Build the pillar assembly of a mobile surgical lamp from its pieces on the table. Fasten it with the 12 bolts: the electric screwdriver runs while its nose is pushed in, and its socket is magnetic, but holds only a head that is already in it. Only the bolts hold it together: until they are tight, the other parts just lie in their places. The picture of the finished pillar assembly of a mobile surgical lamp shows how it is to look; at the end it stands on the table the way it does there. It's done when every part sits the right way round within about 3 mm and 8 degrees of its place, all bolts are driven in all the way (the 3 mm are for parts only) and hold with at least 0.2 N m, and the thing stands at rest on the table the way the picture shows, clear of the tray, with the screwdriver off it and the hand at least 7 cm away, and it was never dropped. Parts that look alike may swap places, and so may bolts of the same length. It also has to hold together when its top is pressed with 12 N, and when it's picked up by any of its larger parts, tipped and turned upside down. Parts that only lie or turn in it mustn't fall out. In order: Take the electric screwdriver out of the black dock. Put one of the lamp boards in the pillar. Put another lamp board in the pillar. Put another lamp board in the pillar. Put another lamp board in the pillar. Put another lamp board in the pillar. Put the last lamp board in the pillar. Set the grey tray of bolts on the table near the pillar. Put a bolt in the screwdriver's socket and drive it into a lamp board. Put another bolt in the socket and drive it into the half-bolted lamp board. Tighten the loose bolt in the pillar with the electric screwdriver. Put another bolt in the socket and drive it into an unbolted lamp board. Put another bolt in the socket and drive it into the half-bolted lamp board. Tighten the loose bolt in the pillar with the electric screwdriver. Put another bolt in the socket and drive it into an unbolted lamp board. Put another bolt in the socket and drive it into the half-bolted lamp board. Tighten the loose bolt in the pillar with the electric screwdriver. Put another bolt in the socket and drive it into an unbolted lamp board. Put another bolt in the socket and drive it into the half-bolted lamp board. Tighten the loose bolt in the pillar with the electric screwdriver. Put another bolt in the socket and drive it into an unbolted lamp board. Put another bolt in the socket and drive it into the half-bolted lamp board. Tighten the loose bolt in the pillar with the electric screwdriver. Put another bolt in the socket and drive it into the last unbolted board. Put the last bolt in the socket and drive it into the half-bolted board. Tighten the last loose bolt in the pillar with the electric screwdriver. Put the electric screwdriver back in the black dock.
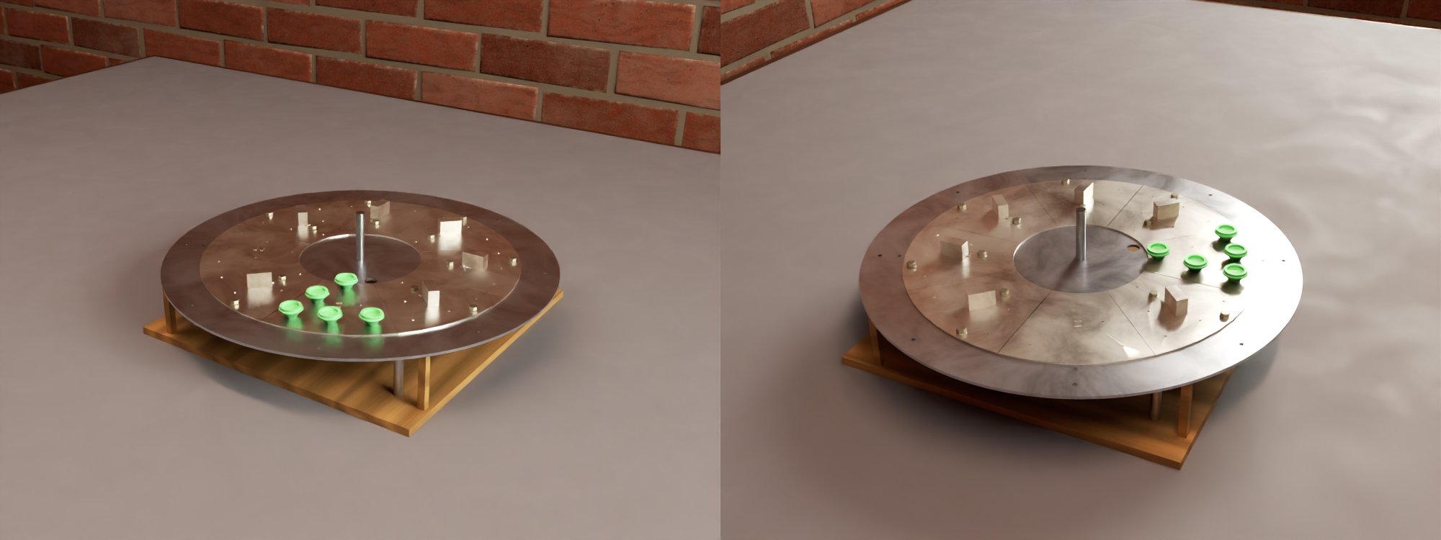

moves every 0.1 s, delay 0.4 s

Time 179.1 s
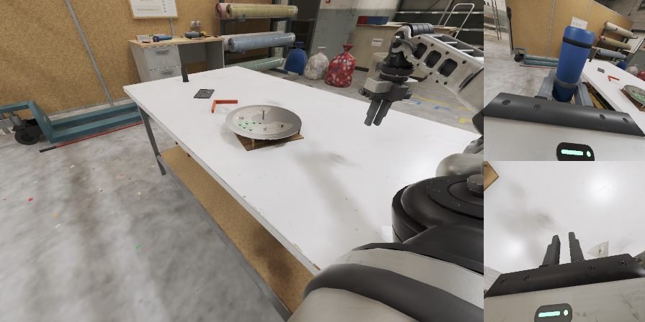C538 R599570380500600500600500508018e600530310 L383536286466501594594499534034e387527164 E460538

B452500499
R499501501 L499499500 B462500499
B474500499
R498501501 B486500500
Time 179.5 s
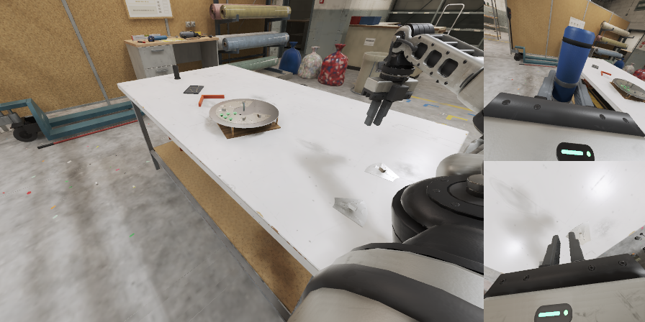C538 R599570380500600500600500508018e600530310 L383536286466500594594499534034e387528165 E460538

L499501501
hold
hold
hold
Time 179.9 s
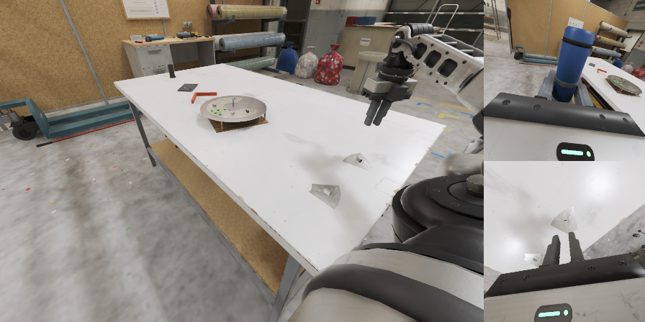C538 R599570380500600500600500508018e600530310 L383535286466500594594499534034e387528164 E460538

hold
hold
hold
hold
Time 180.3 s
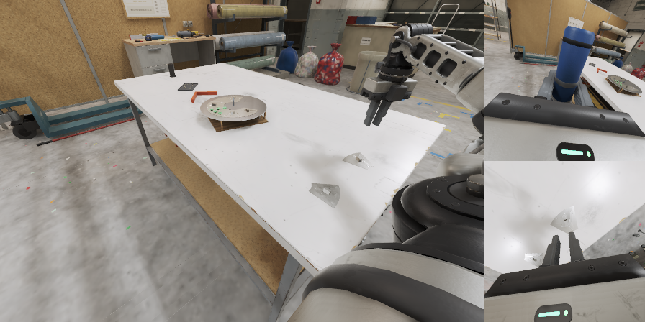C538 R599570380500600500600500508018e600530310 L383536286466501594594499534034e387528164 E460538

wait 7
R500504499
R500509499
R501517497
R502525496500499500500
R502532495
R502537495
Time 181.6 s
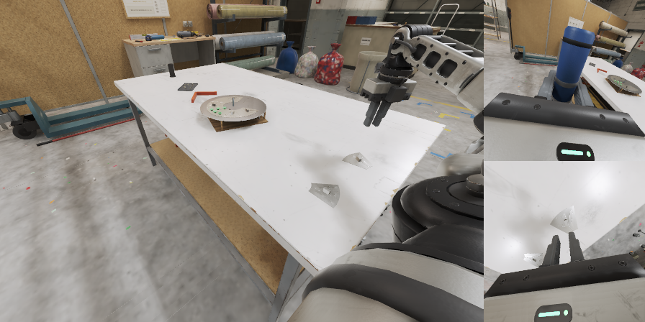C538 R598572380500600500600500508018e600530309 L383536286466501594594499534034e387528164 E460538

R502537495500499500500
R501534497
R500529498
R499523500
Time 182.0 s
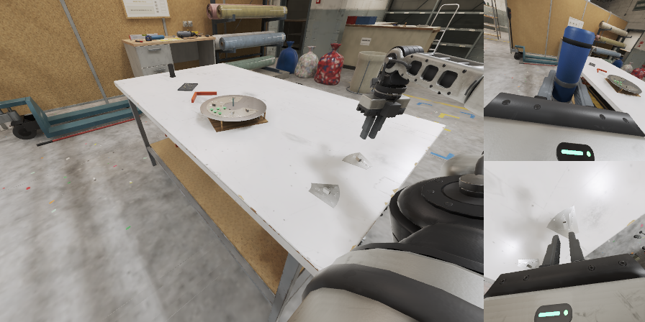C538 R599585378500600499600500509018e602528306 L383536286466501594594499534034e387528164 E460538

R500516501
R500511501
R500506500
R500503500
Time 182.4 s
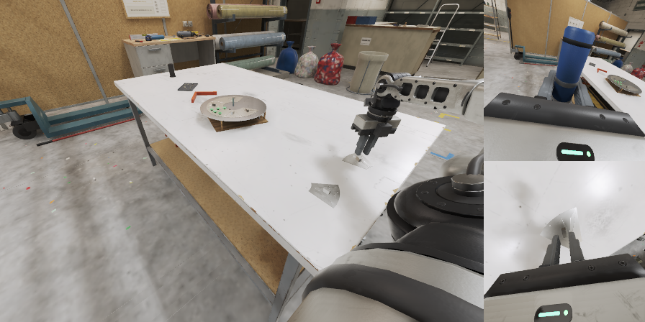C538 R599597377500600499600500510018e602529307 L383536286466501594594499534034e387528164 E460538

hold
hold
R500500500500500500482
hold
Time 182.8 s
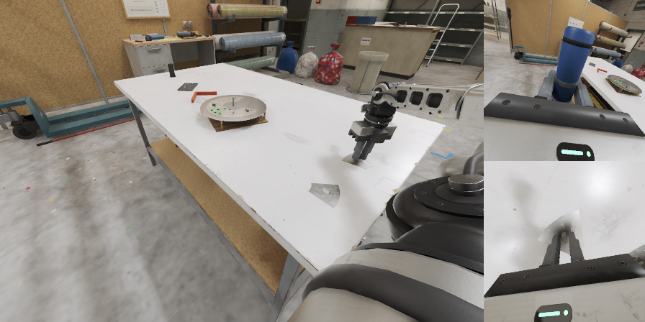C538 R599601378500600499600500510018e601529308 L383536286466501594594499534034e387528164 E460538

hold
hold
hold
hold
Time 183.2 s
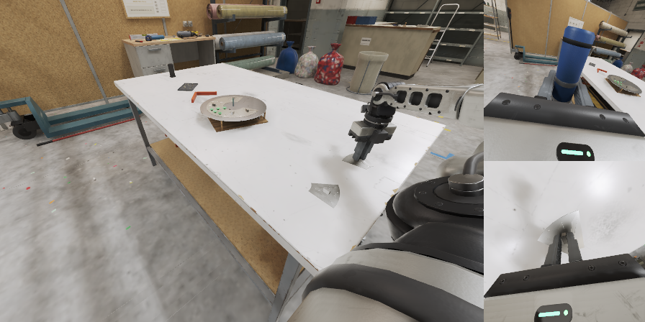C538 R599601378500600499600500510007e601529308 L383536286466501594594499534034e387528164 E460538

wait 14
R501498500
R501496500500501500500
R501491500500505500500
R500485499500510500500
R500478499500516500500
R500472500500523500500
R500469501500529500500
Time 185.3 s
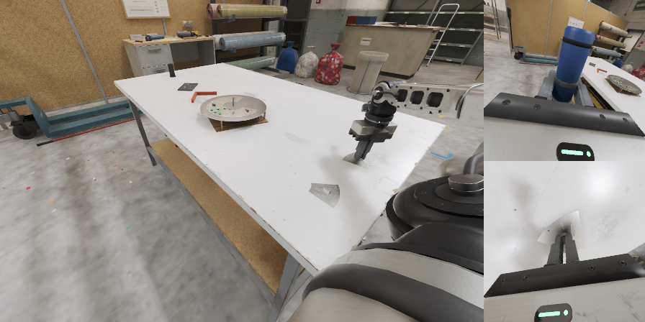C538 R599599378500600499600500507007e601529307 L383536286466501594594499534034e387528164 E460538

R500469501500532500500
R498471503500533500500e499504502
R495474506500534500500
R491477510500534500500
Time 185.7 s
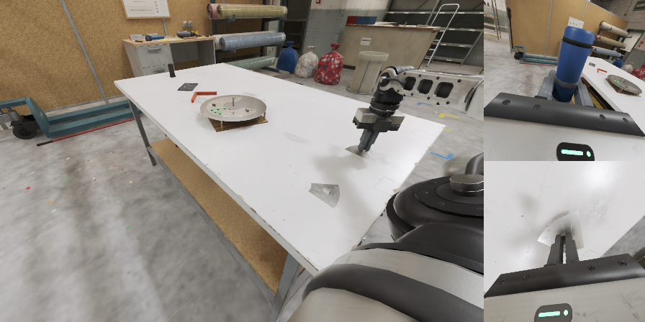C538 R599588378500600500597500475007e602527306 L383536286466501594594499534034e387528164 E460538

R487481514500534500500
R485485516500531500500
R485489516500527500500
R488492512500521500500
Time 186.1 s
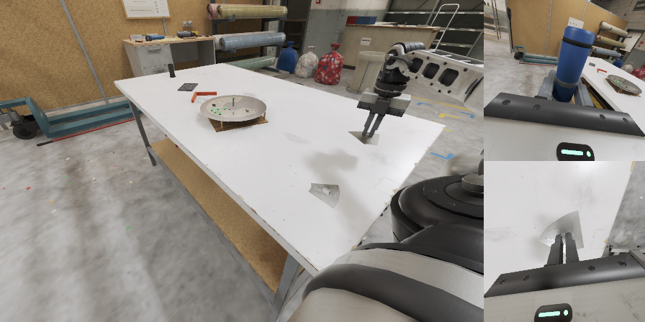C538 R597576380500600500573500432007e601529308 L383536286466501594594499534034e387528164 E460538

R492494508500514500500
R497497504500507500500
hold
hold
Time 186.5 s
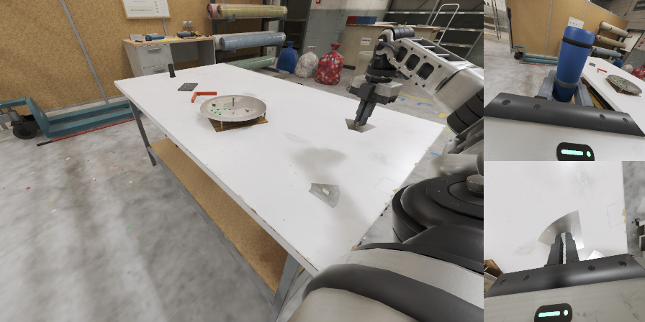C538 R591571386500600500541500409007e594534316 L383536286466501594594499534034e387528164 E460538

hold
R500500500
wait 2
B504500500
B511500500
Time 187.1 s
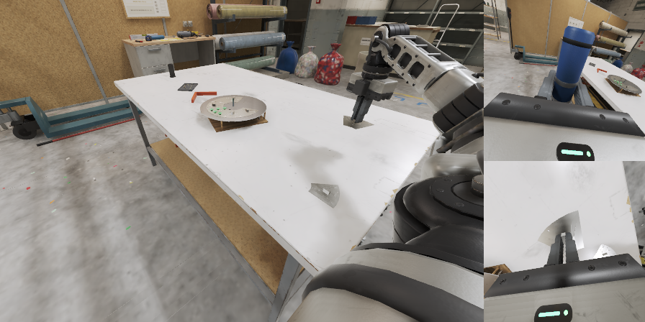C538 R591570387500600500535500406007e593534318 L383536286466501594594499534034e387528164 E460538

B520500501
B529500501
R498500501 L499500500 B537500501
B544500501
B550500501
B556500501
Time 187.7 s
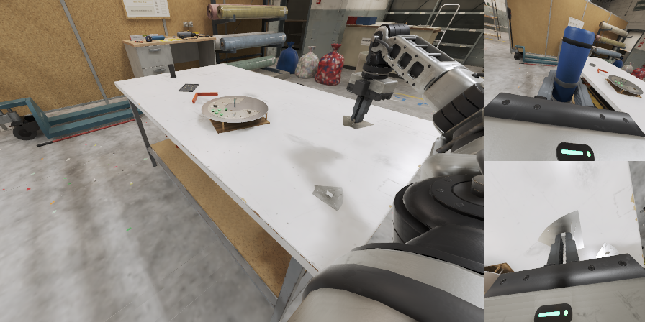C538 R590570387500600500535500406007e592534319 L383536286466500594594499534034e386528166 E460538

B561500502
B566500502
L500499499 B569500502
B571500501
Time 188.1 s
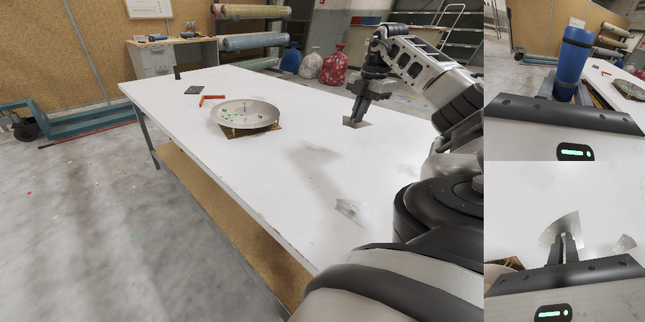C538 R590570388500600500535500406007e590535321 L383536286466501594594499534034e385528166 E460538

B572500502
L500500500 B572500502
R499500500 B570500502
B568500501
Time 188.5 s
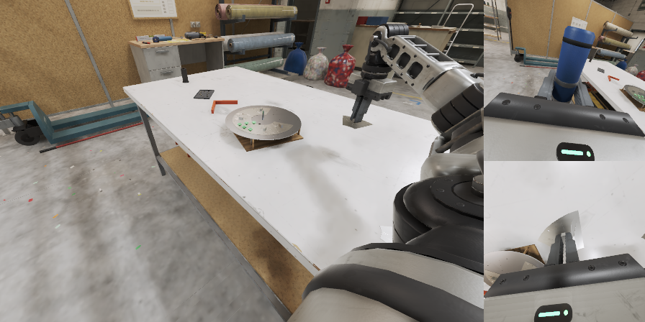C538 R590570388500600500535500406007e590535321 L383536286466501594594499534034e385528166 E460538

R500500500 B565500502
L500499500 B562501502
B557501501
R501499499 B551500501
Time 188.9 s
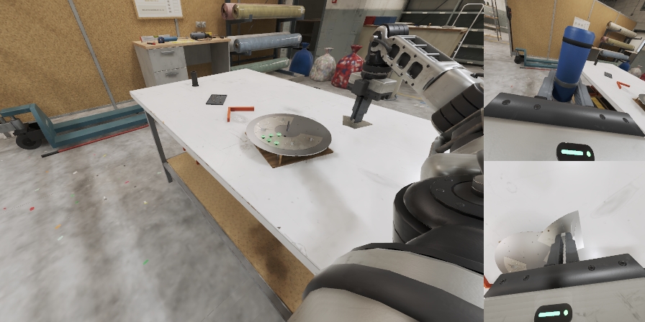C538 R590570387500600500535500406007e590535321 L383536286466501594594499534034e385528166 E460538

L501499500 B543500501
R502500500 B536500501
L501499500 B528500501
B520500501
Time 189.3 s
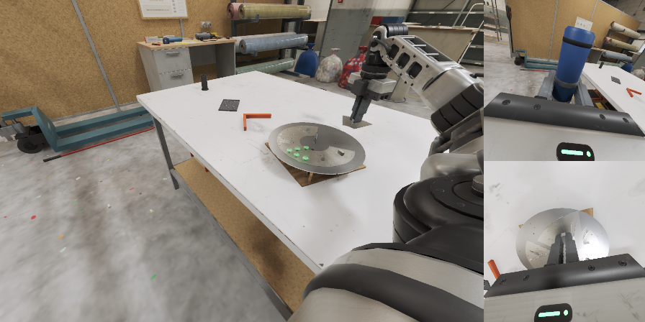C538 R590570388500600500535500406007e591535320 L382536286466501594594499534034e386528165 E460538

R501500499 B512500500
R502499498
hold
hold
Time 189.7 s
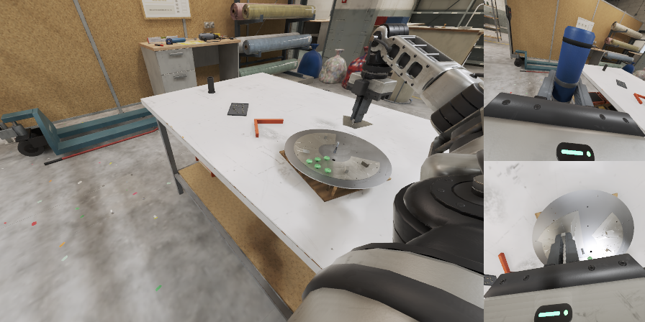C538 R590570388500600500535500406007e592535319 L383536286466501594594499534034e387528164 E460538

hold
hold
hold
hold
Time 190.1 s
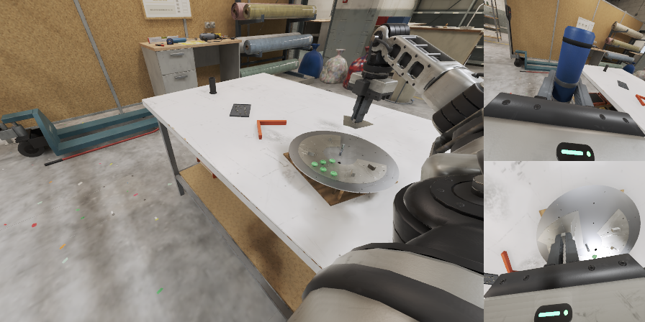C538 R591570387500600500535500406007e593534318 L383536286466500594594499534034e387528164 E460538

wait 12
R501501500
R502504499
R503508498
R505513497
R506518496
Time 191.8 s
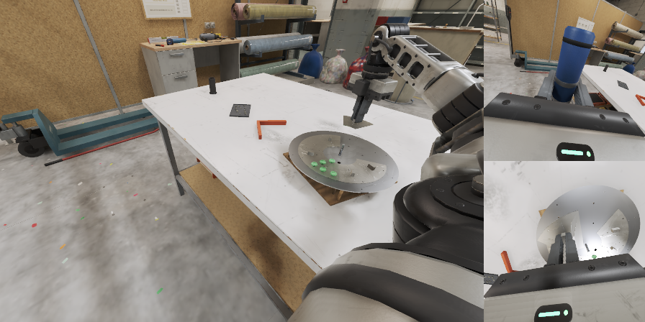C538 R591570387500600500535500406007e593534318 L383536286466501594594499534034e387528164 E460538

R506521496
R505521497
R503520498
R502517499
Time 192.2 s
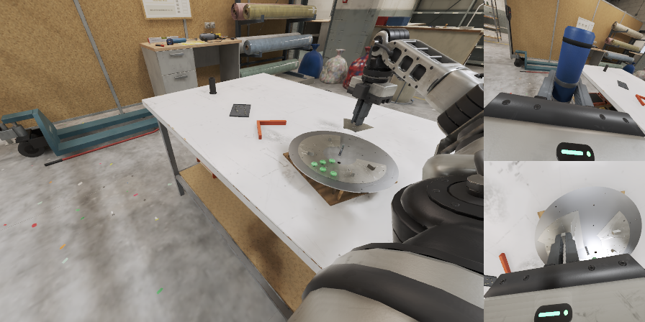C538 R592575387500600500535500406007e595533315 L383536286466501594594499534034e387528164 E460538

R501514500
R500510500
R500507499
R500505499
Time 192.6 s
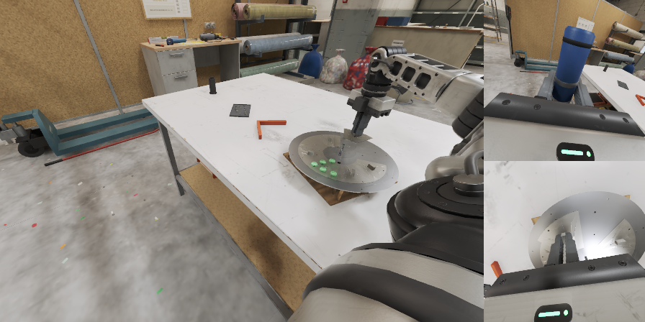C538 R594583385500600500535500406007e597532313 L383536286466501594594499534034e387528164 E460538

R500504500
hold
hold
hold
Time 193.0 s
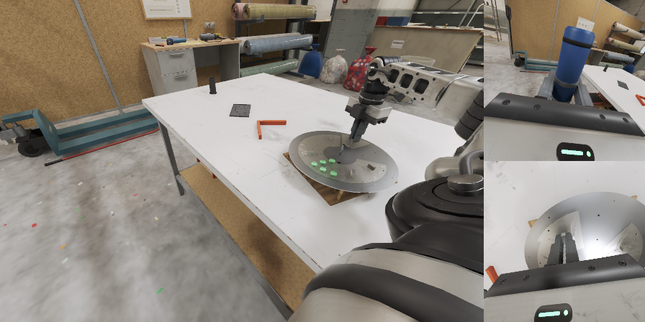C538 R594588385500600500535500406007e597532313 L383536286466501594594499534034e387528164 E460538

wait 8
R499500499
hold
R499500499
R499500498
R498500498
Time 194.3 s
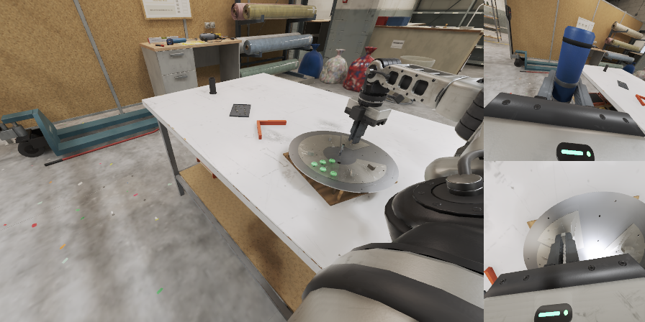C538 R594588385500600500535500406007e597532313 L383536286466501594594499534034e387528164 E460538

R498500498
R498500498
R499500498
hold
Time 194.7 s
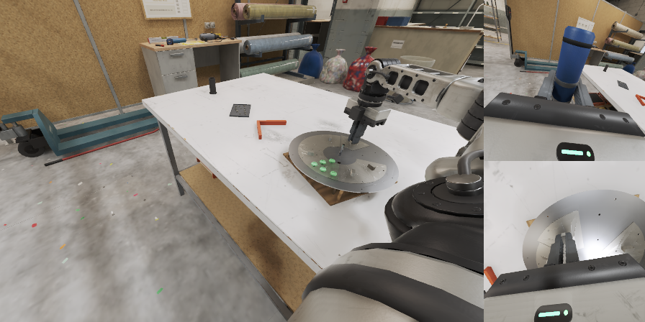C538 R593588385500600500535500406007e598532313 L383536286466501594594499534034e387528164 E460538

R499501499
hold
hold
hold
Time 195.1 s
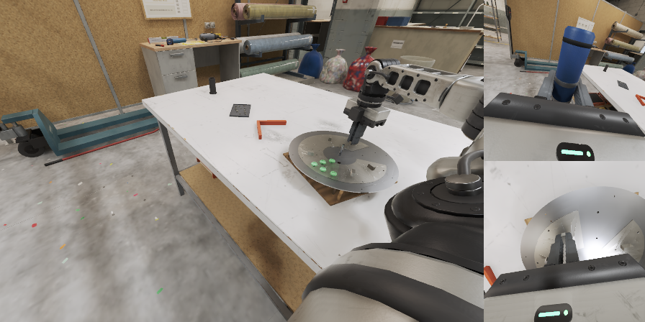C538 R592588384500600500535500406007e598531312 L383536286466501594594499534034e387528164 E460538

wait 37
R500500500500500500515
R500500500500500500511
hold
hold
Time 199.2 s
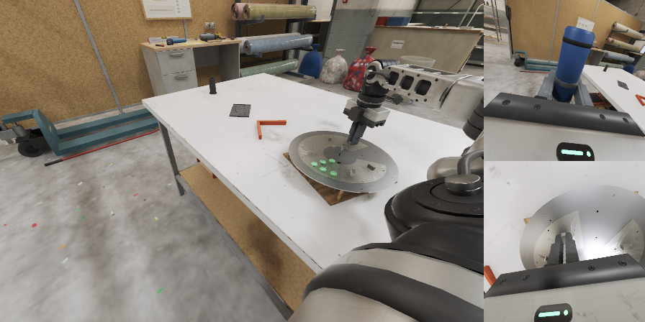C538 R592588384500600500535500406007e598531312 L383536286466501594594499534034e387528164 E460538

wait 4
R501499500
R501496500500499500500
R500491500500497500500
R498484499500491500500
R495479497500485500500
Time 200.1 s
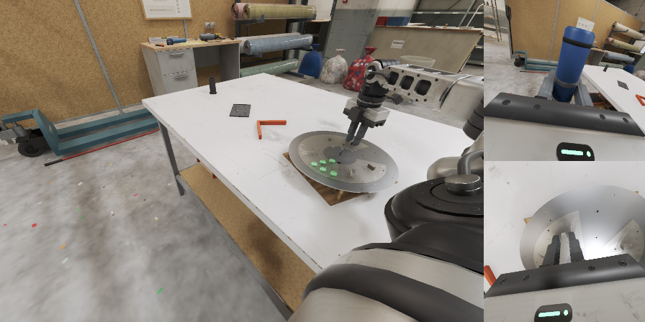C538 R592588384500600500535500406018e598531312 L383536286466501594594499534034e387528164 E460538

R491477493500476500500
R485479488500469500500
R478484482500464500500
R473490477500462500500
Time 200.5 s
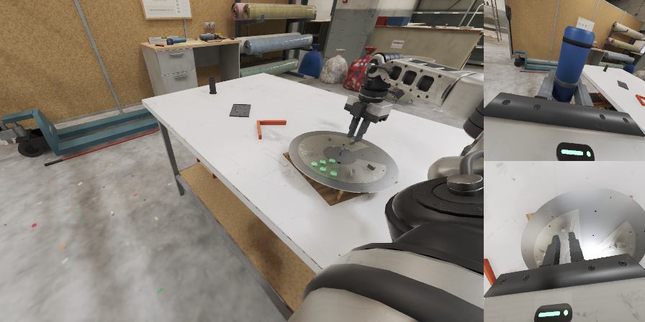C538 R591582383500600500546500411018e598531312 L383536286466501594594499534034e387528164 E460538

R470494474500461500500
R469495473499461500500e507496488
R468495473499461501500
R468496473499461501500
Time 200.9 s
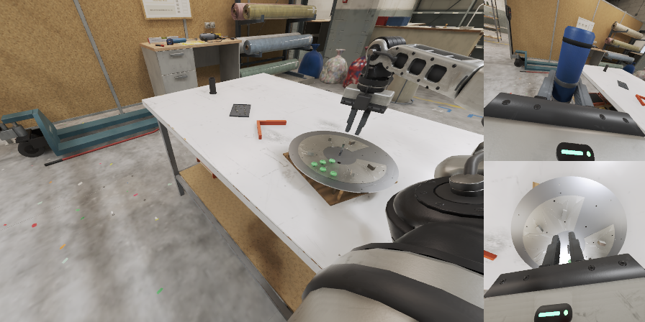C538 R583575376500600500584500445018e602527307 L383536286466501594594499534034e387528164 E460538

R467495471500462501500
R467494470500462500500
R469494473500465500500
R474496477499469500500
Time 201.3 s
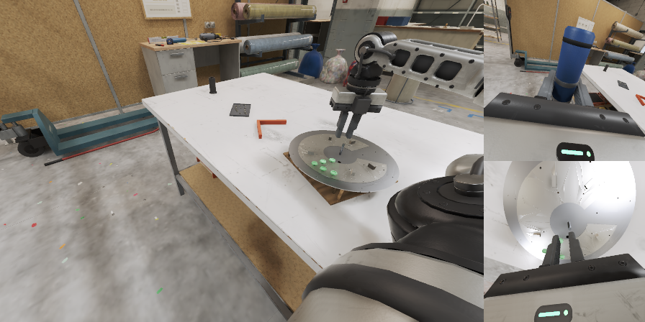C538 R569572365500600500600500500018e604524302 L383535286466501594594499534034e387528164 E460538

R481497483499477501500
R487498489499485501500
R493499494500493500500
R497500498500498500500
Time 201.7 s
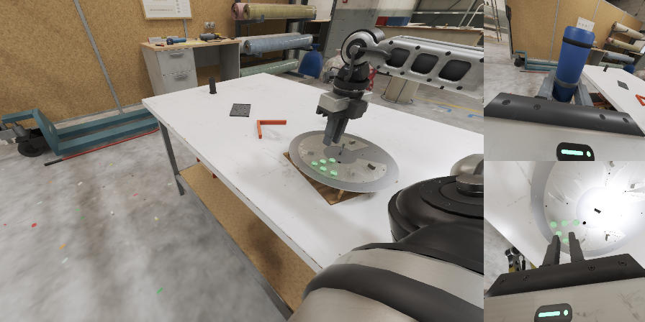C538 R556570353501600500587499550018e605524301 L383535286466501594594499534034e387528164 E460538

R500500500
hold
hold
B499500500
